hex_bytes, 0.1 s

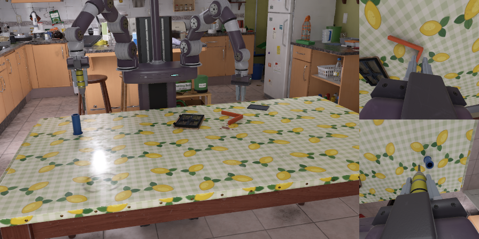R -470 351 1558, 2 100 -2, -98 1 -19, 36. L 309 490 1734, 0 100 0, 87 0 -50, 17. Base. Camera 602, -1 33 94, 100 3 0

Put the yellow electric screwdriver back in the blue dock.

7D689E7F5800800800B66800800800800800800D2B800800800
